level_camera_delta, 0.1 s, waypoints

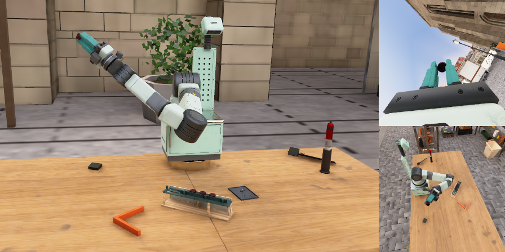R -412 106 1656, -76 -62 17, -46 71 53, 22. Camera 693, 1 26 97, 100 -3 0

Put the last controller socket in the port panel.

R500553478494498484495
